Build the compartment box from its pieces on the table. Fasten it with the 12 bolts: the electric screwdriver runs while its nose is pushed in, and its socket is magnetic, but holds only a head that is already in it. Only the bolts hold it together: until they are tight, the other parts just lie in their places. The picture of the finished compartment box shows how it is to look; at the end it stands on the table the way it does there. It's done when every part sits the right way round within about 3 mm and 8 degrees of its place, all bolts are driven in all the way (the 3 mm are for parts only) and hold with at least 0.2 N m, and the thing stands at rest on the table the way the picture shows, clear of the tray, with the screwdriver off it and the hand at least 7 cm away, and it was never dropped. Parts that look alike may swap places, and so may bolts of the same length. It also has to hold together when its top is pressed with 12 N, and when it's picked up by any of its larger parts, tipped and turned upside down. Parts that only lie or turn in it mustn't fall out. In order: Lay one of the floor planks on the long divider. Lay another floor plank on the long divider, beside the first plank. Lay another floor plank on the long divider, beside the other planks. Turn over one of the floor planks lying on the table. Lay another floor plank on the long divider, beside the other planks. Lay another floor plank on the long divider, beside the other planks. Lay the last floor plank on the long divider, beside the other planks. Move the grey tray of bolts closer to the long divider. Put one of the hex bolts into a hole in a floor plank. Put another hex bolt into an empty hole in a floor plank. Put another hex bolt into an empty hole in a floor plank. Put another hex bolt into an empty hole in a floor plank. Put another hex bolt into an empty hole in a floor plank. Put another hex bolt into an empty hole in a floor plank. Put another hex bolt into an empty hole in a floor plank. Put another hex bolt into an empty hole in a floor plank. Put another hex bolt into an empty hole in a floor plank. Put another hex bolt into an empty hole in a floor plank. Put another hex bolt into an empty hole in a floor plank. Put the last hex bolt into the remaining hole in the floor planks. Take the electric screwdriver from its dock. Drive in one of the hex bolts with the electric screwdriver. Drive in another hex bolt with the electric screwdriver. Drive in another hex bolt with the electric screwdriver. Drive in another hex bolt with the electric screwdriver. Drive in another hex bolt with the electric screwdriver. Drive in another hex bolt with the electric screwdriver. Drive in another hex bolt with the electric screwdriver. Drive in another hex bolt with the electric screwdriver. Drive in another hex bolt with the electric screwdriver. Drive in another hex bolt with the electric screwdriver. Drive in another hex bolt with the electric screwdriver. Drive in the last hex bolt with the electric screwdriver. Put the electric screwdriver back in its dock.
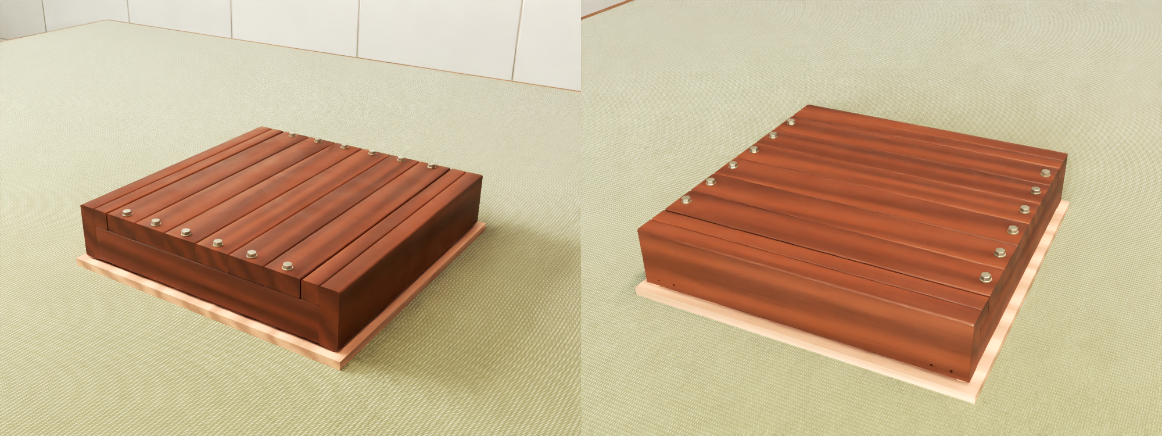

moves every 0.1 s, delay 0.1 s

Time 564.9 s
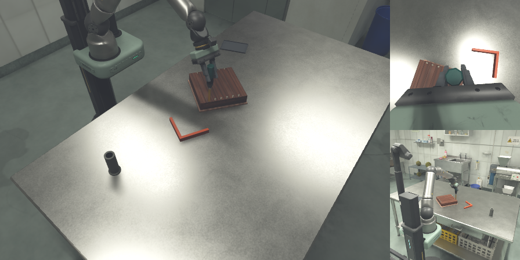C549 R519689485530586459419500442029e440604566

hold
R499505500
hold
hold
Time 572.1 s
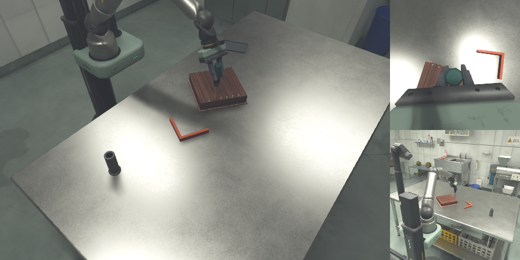C549 R526689486529587460418500442029e441606561

R500505500
hold
hold
hold
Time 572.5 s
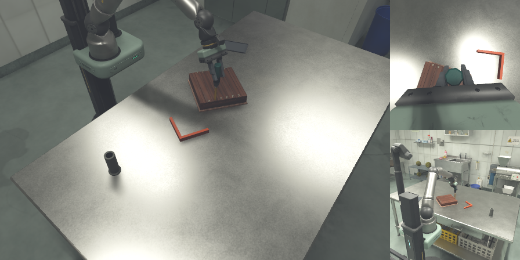C549 R526689486529587460418500442029e441606561

Re498500495
hold
R499505500
hold
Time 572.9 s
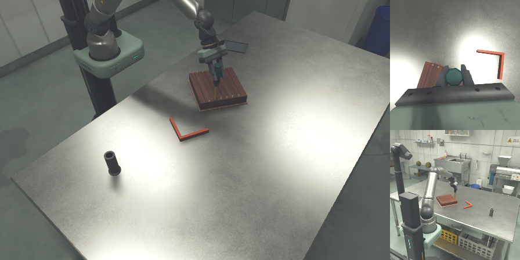C549 R526689486529587460418501442029e441606559

R500505500
hold
hold
hold
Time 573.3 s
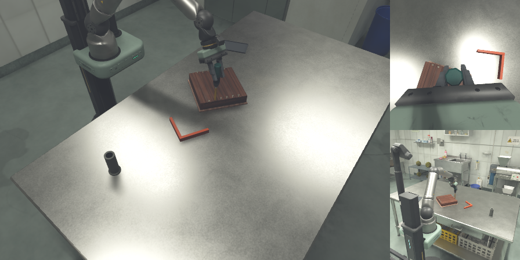C549 R526689486529587460418501442029e441606559

hold
R500505500
hold
hold
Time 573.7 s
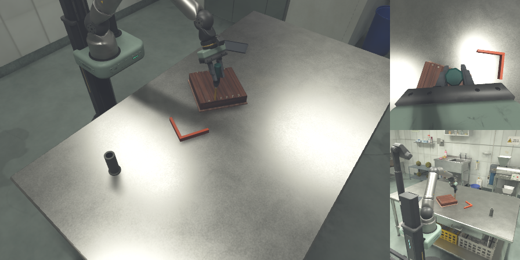C549 R526689486529587460418501442029e441606559

hold
R500505500
hold
hold
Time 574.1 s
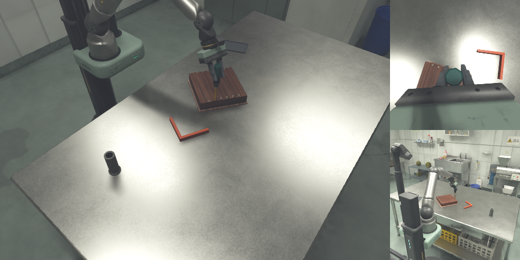C549 R526689486529587460418501442029e441606559

hold
R500505500
hold
hold
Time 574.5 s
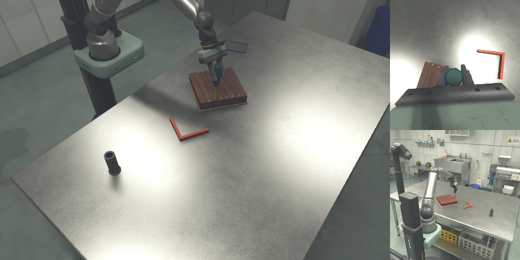C549 R526689486529587460418501442029e441606559

hold
R500505500
hold
hold
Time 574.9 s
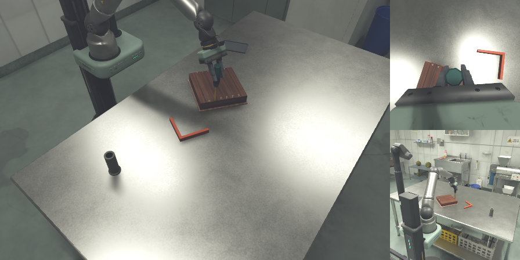C549 R526690486529587460419501442029e441606559

hold
hold
R500505500
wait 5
Re499501496
hold
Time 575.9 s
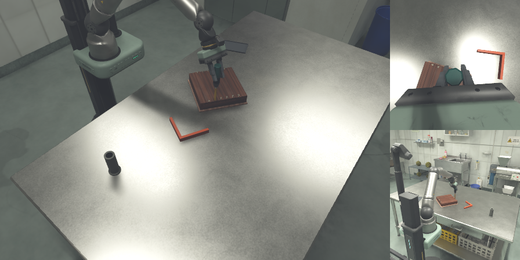C549 R526690486529587460418501442029e441606559

hold
hold
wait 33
R500505501500500501500
R505504504497500505500
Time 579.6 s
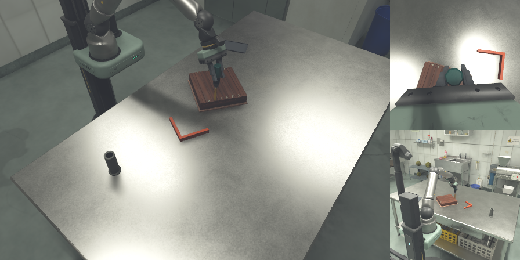C549 R526690486529587460418501442029e440606558

R510503507494500510500
R514504510491500514500
R515505511490500514500
R515507511490500514500
